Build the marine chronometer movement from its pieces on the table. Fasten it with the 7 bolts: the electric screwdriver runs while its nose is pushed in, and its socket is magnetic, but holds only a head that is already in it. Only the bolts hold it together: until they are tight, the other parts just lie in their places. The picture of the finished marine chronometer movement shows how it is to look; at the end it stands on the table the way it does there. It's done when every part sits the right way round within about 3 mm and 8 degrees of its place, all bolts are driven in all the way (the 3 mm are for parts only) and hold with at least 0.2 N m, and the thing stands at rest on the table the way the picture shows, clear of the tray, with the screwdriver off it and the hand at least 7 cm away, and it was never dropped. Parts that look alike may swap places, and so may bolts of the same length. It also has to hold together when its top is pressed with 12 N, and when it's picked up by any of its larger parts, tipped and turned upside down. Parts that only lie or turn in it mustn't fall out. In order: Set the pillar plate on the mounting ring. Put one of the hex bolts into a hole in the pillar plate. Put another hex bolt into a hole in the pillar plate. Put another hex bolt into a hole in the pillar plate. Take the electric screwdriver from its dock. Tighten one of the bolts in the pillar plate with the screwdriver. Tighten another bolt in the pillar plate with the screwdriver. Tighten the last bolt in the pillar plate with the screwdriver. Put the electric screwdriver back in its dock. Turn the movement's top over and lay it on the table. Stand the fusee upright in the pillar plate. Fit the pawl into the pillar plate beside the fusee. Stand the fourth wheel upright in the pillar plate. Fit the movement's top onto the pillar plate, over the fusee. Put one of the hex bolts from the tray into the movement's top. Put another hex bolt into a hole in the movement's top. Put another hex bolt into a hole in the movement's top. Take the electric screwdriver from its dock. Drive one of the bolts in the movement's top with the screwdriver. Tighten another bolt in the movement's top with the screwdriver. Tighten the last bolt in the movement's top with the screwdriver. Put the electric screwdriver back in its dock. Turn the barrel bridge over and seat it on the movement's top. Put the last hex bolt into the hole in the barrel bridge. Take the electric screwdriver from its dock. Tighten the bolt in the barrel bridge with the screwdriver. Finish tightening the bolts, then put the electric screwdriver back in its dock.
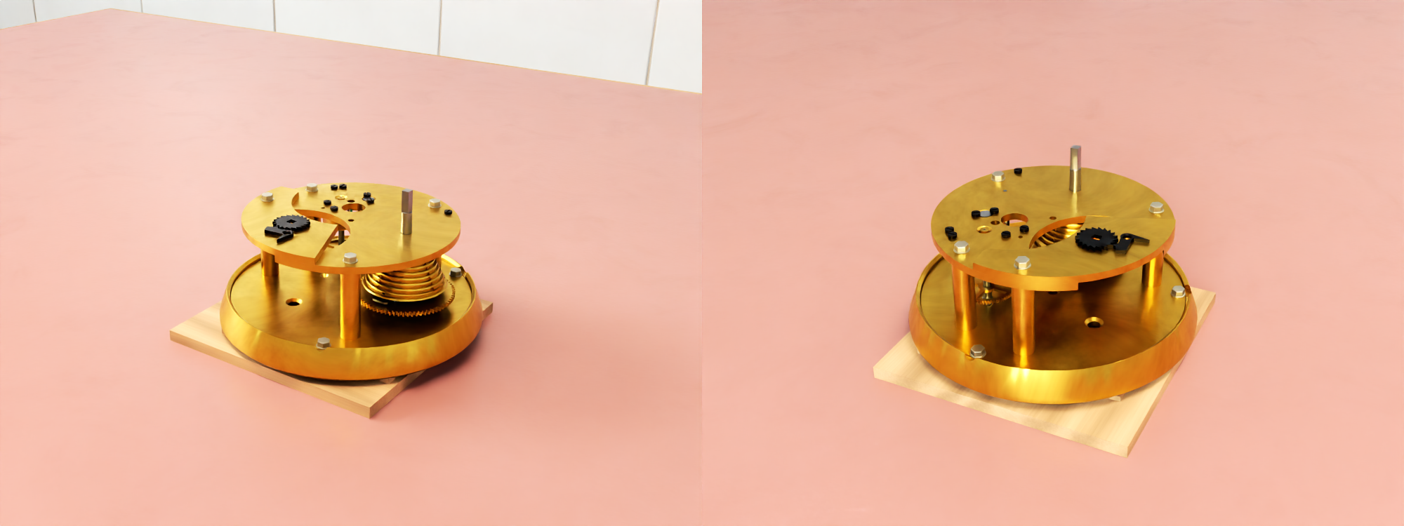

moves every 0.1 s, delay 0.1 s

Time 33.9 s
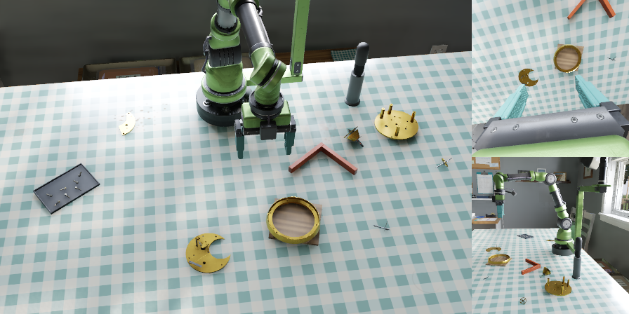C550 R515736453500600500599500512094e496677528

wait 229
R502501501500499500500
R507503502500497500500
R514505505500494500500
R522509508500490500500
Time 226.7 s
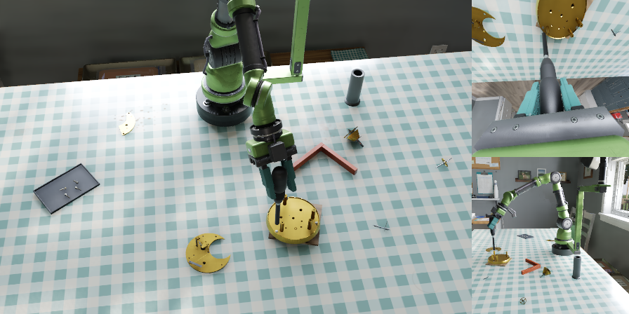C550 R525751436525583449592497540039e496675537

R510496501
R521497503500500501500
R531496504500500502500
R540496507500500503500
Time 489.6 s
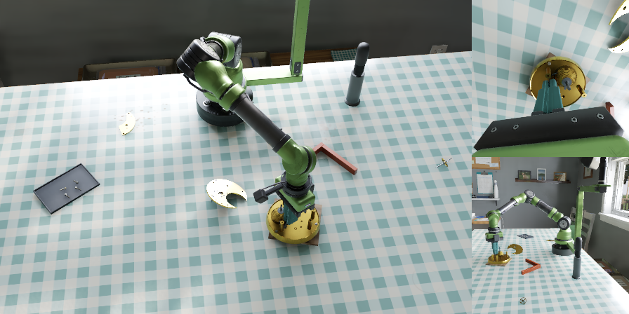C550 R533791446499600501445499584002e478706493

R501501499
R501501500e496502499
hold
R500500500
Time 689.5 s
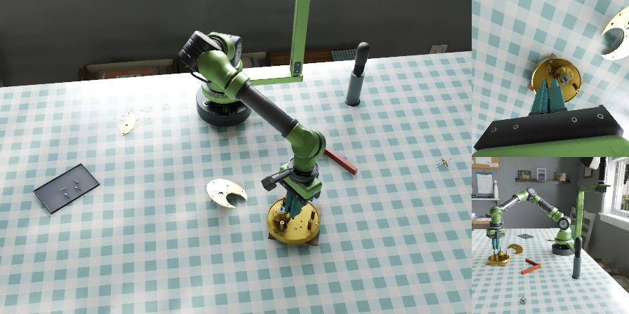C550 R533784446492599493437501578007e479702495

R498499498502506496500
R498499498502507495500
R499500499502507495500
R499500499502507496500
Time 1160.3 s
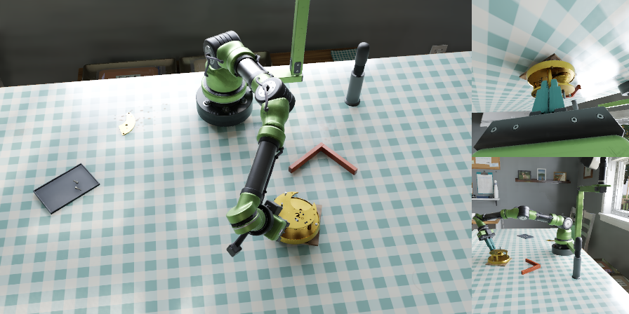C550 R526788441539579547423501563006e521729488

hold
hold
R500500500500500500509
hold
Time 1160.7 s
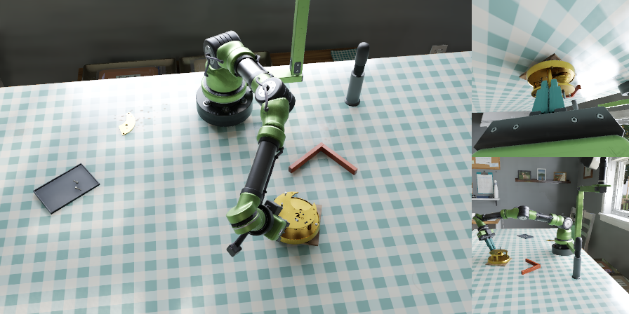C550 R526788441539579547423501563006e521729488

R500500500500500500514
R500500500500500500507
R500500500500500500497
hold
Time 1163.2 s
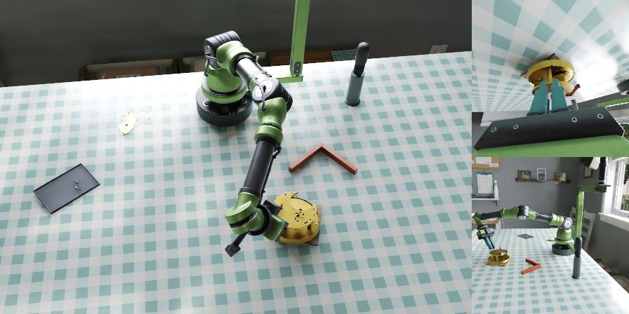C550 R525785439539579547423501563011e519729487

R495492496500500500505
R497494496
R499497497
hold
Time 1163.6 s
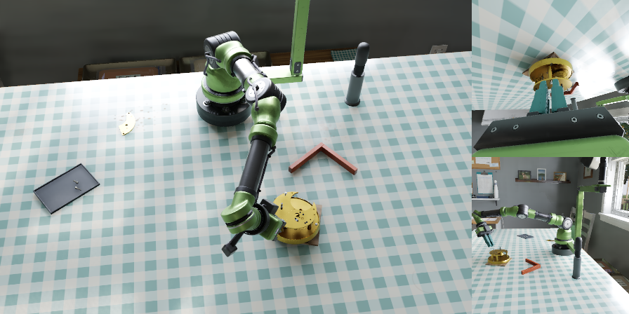C550 R523782437539579547423501563014e516728486

R500500500
R500500500500500500497
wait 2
R500500501500500500496
R500500501500500500509
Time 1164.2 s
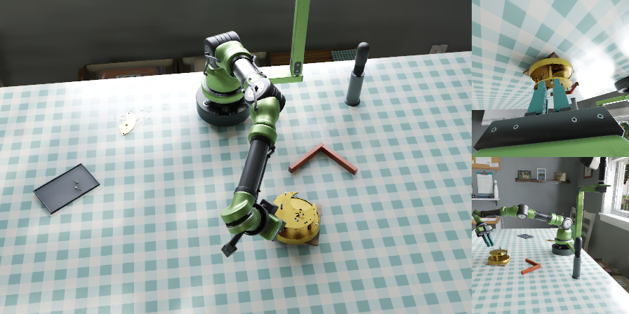C550 R523782437539579547423501563016e515728486

hold
hold
hold
hold
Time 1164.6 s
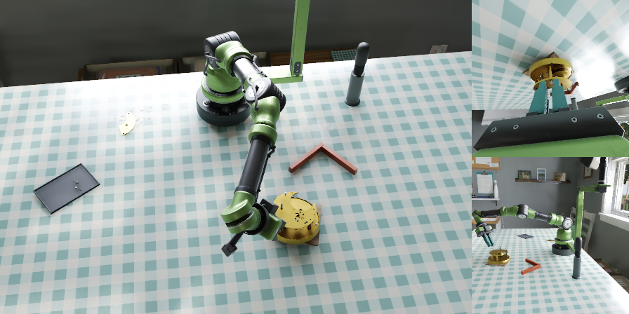C550 R523782437539579547423501563015e516728486

R500500500500500500497
hold
hold
R500500500500500500496
R500500500500500500509
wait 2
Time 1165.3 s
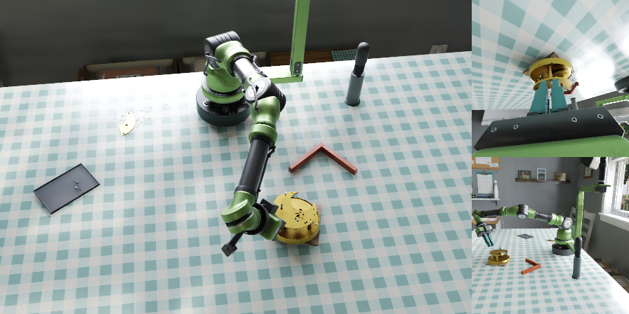C550 R523782437539579547423501563011e516728486

hold
R500500500500500500497
hold
hold
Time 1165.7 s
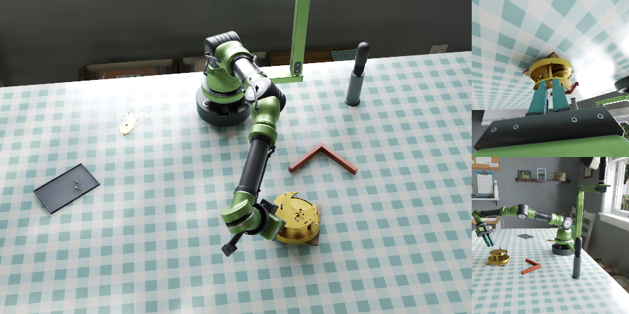C550 R523782437539579547423501563011e516728486

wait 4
R500500500500500500505
hold
hold
hold
R500500500500500500505
R500500500500500500497
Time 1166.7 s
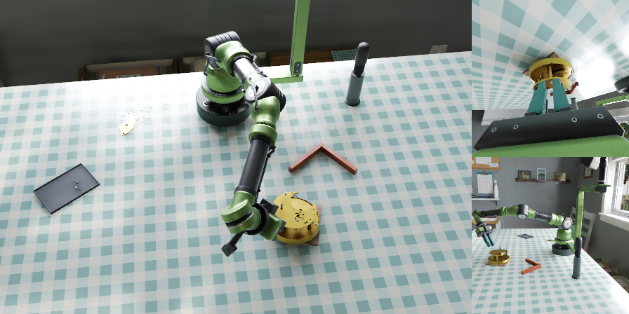C550 R523782437539579547423501563016e516728486

hold
hold
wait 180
R496500499499499500500
R490501499498497500517
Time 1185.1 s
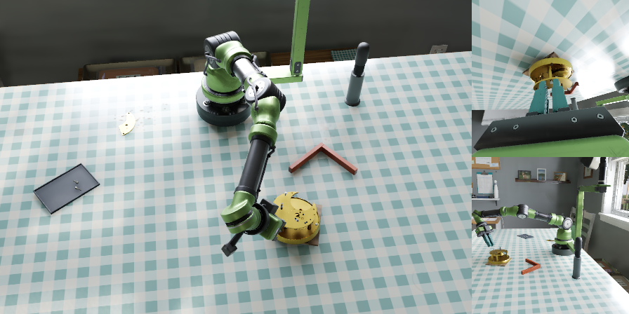C550 R523782437539579547423501563013e516728486

R480502499496495499500
R470503500493493498500
R460503500491490498500
R452503500490487498500
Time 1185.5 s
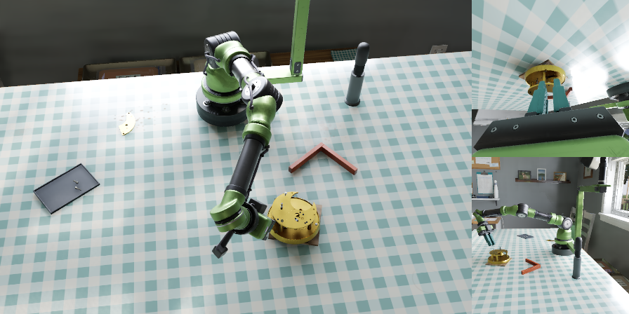C550 R515783437537582544418506557023e514726486

R448504501490486498500
R448504502490486498500
R448504505490486498500
R449503507490486499500
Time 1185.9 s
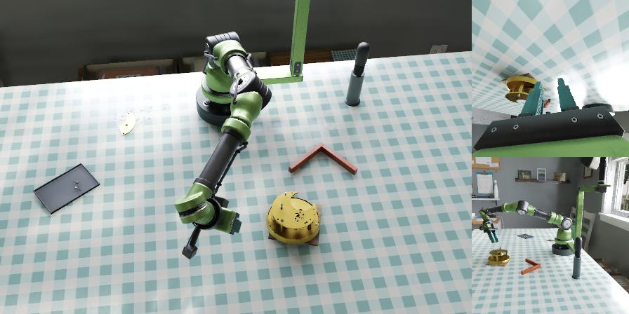C550 R493785437532587539409516538030e506722485

R450504509490486499500
R451504510490486499500
R452505511491486500500
R453505513491485500500
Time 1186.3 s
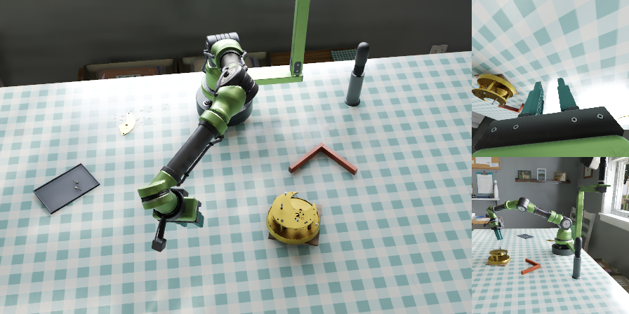C550 R468787442526592530403523512030e497717486

R453506515491485500500
R453505517492485501500
R453504518492485501500
R454504518492485501500
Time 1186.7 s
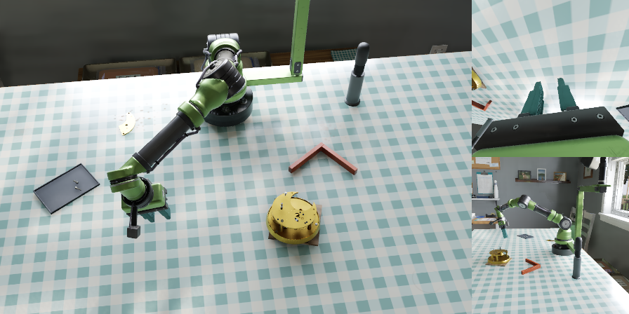C550 R448789448519595523404523487030e489713488

R454504519492485501500
R455504521493485502500
R455503524493484502500
R457504526493484502500
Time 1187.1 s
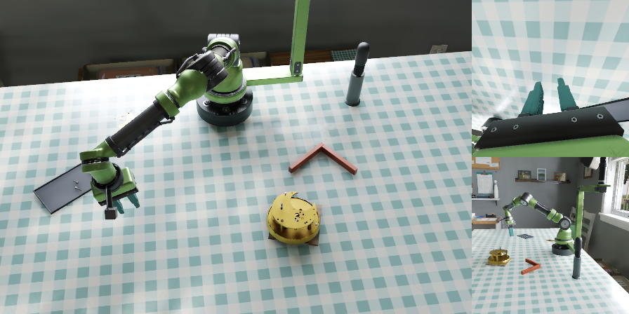C550 R428791457513598516409518463030e479709491

R457504527493484503500
R456505526493484503500
R457504527494484503500
R459504530494484504500
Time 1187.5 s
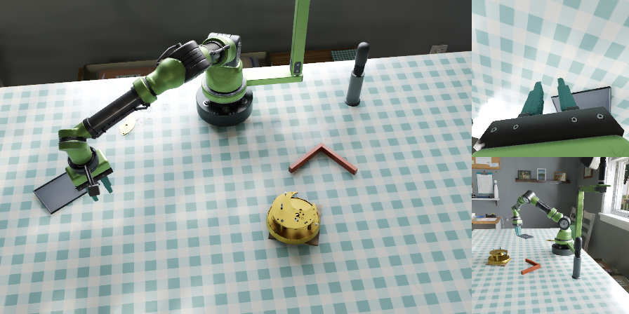C550 R408793469507599508421510440030e468706495

R463503528495485504500
R468501524496488503500
R477501518497491502500
R485501513498494502500
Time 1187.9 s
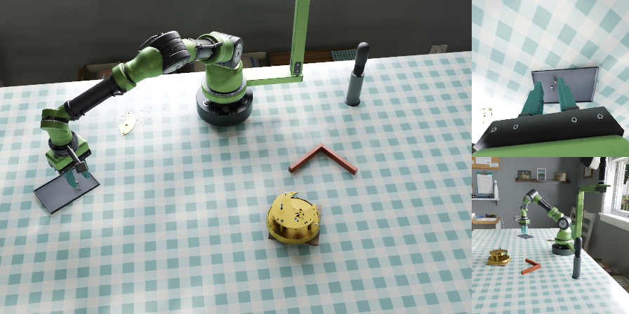C550 R395794479502600502433503426030e461705500

R493501507499496501500
hold
hold
hold
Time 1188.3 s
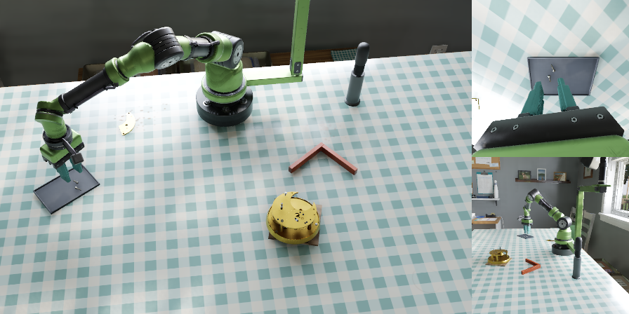C550 R391794483500600500438500421030e458704502

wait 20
R500500500500500500483
hold
R500501500
R500503500
R500505500
R500506501
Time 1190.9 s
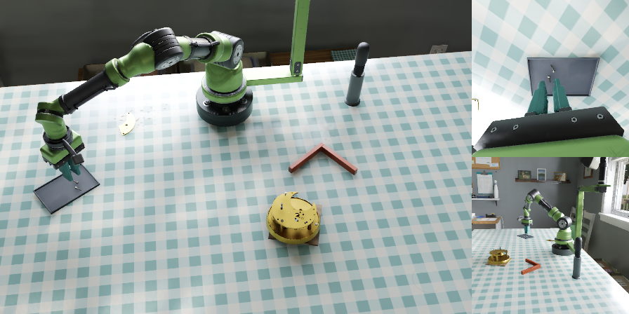C550 R391795483500600500438500421013e458704501

R500507501500499500500
R501507501
R501507501500499500500
R501508500
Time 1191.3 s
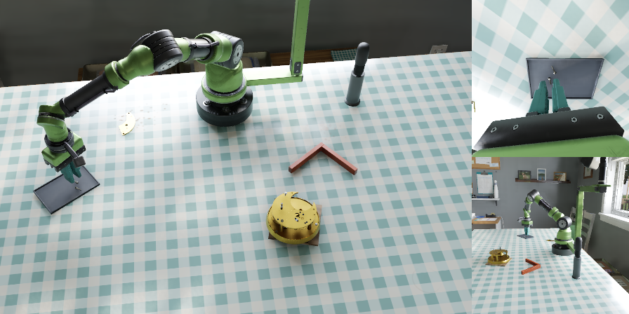C550 R391798483500600500439500421013e457705501

R500509500
R500508500
R500507500
R500506500
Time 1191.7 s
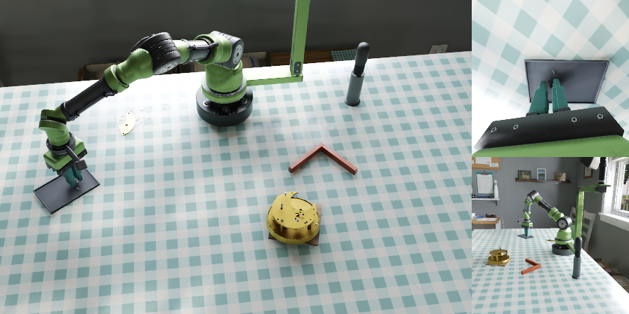C550 R391802483500600500439500420013e457707500

R500505501
hold
hold
R500502501500500500487
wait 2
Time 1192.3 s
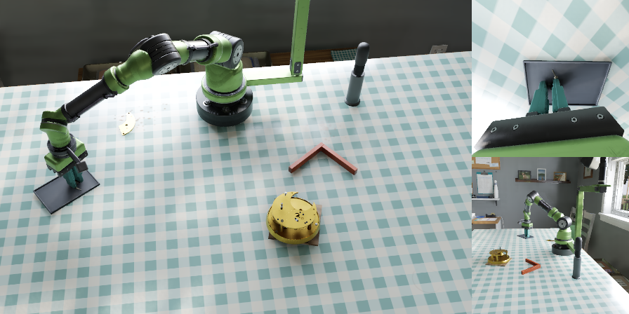C550 R391803483500600500440500420013e456707500

hold
hold
R500502500
hold
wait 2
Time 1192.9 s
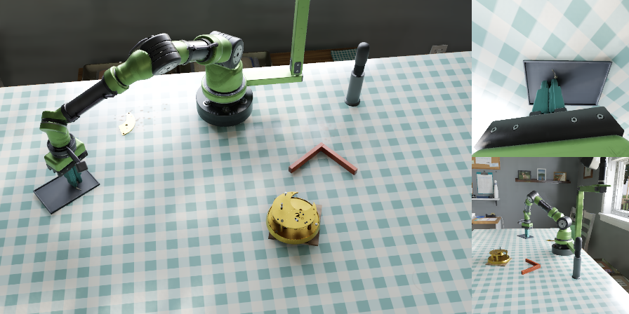C550 R391803483500600500440500420006e456707500

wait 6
R500501500
R499499499
R497495498500501500500
R494492495500503500500
R491491493500505500500
R489495492500506500500
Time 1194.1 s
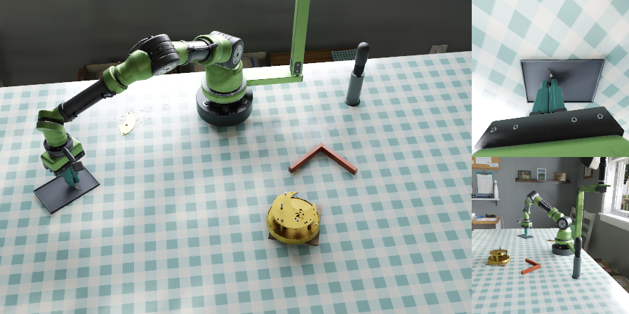C550 R389801481500600500437500422006e456708500

R490499491499506500500
R494504494
R497507497500501500500
R499507498
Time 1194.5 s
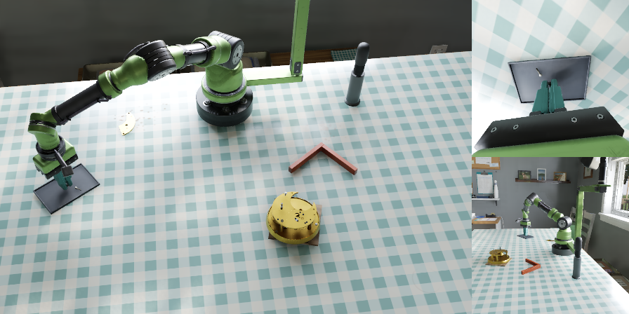C550 R386801479500600500432500427006e453711499

R500505499
R500503500
hold
R500501500
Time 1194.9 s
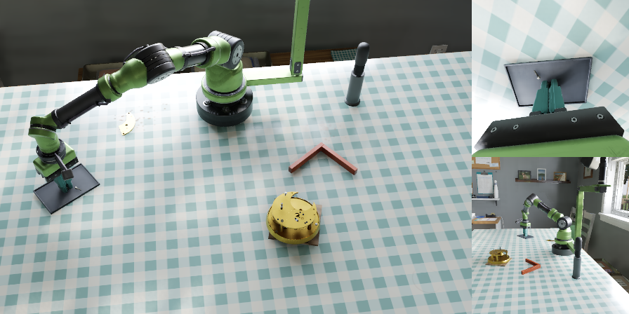C550 R385803478500600500432500427006e453713499

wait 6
R500500500500500500509
hold
hold
hold
hold
hold
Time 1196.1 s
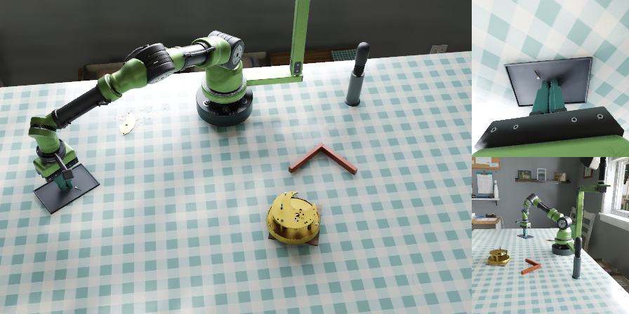C550 R385803478500600500432500427007e453713499

R500500500500500500509
hold
R500500500500500500515
R500500500500500500506
R500500500500500500497
hold
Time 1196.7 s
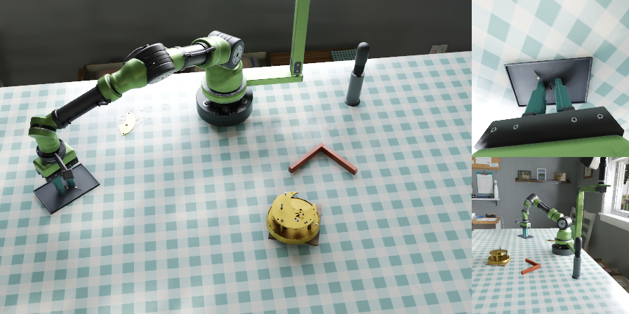C550 R385803478500600500432500427022e453713499

hold
hold
hold
R500499500500500500497
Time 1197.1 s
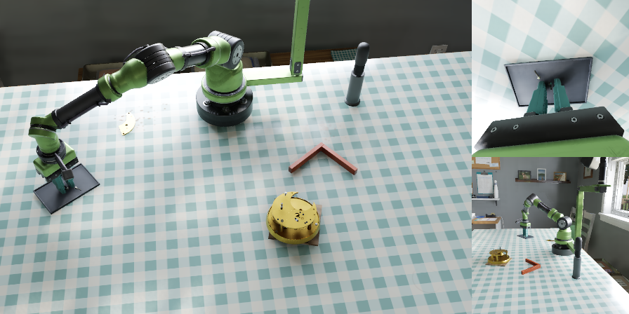C550 R385803478500600500432500427018e453713499

R500497500
R500493500
R500489500500500500509
R500487500500500500497
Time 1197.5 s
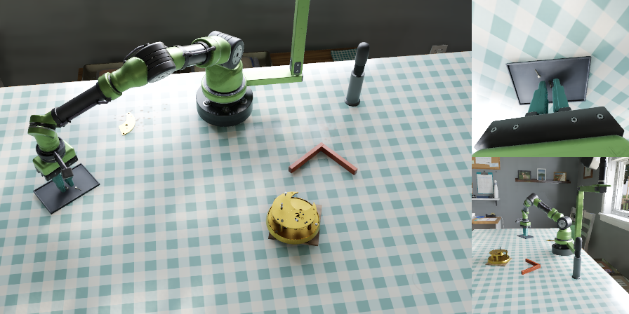C550 R385801478500600500432500427015e453712499

R500486500
R500487500
R500490500
R500494500
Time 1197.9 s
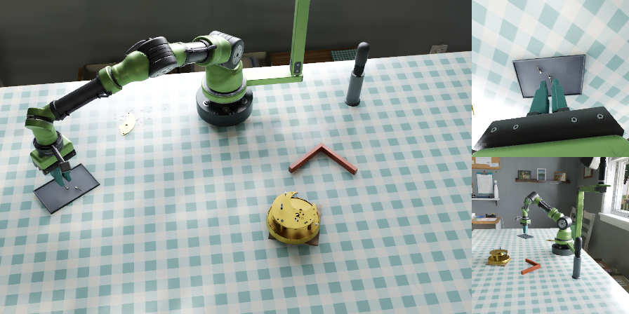C550 R386795478500600500432500427012e454709500

hold
hold
R500500500500500500504
hold
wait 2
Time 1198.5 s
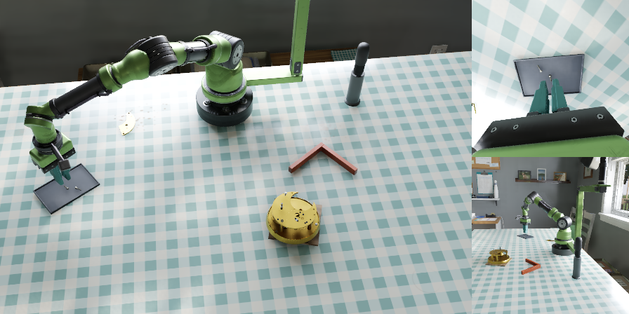C550 R385794478500600500432500427012e454709500

R500500500500500500497
hold
hold
R500500500500500500509
hold
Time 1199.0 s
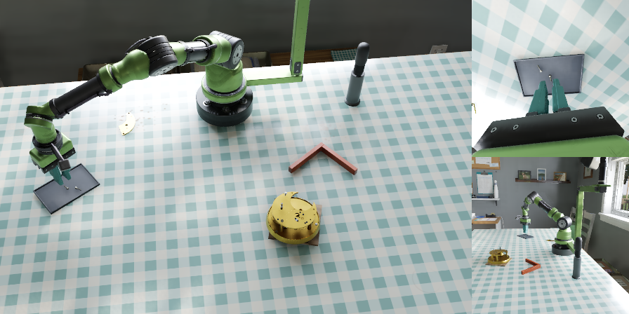C550 R385794478500600500432500427012e454709500

hold
hold
R500500500500500500497
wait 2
R500500500500500500496
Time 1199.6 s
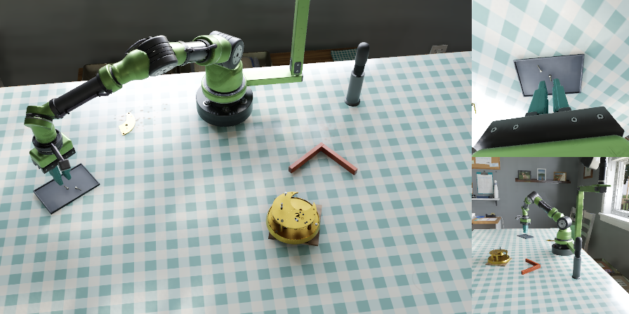C550 R385794478500600500432500427013e454709500

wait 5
R500500500500500500505
hold
hold
hold
R500500500500500500505
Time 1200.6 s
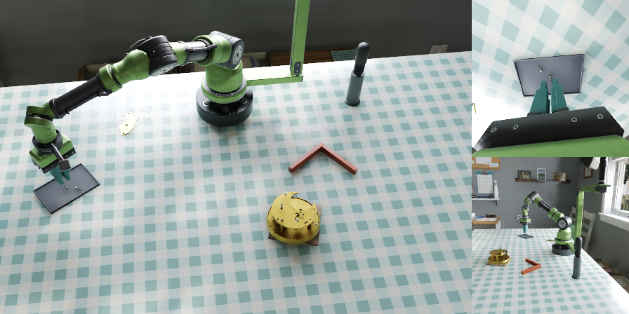C550 R385794478500600500432500427014e454709500

R500499500500498501497
R500499500501495501516
R501498500502491502500
R501497499503487503500
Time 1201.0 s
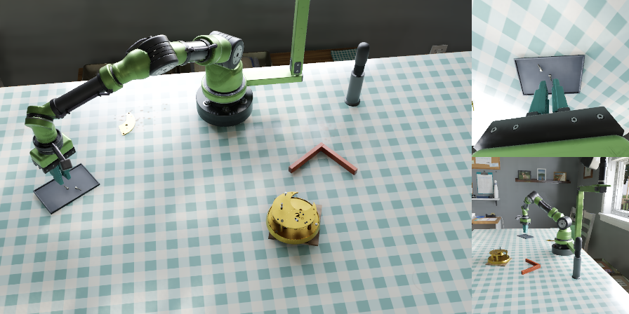C550 R385794479499600501436500423013e455708500

R501496498503484503500
R500497499504483503500
R500497500505483503500
R501498499505482502500
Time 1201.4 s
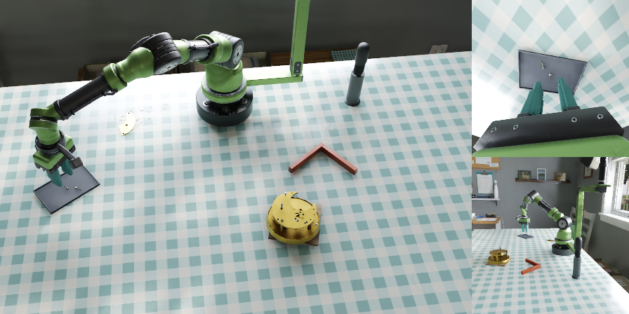C550 R386792478493600506456502410032e457707500

R501498499505482502500
R500498499505482502500
R500498499506483502500
R501499499506483502500
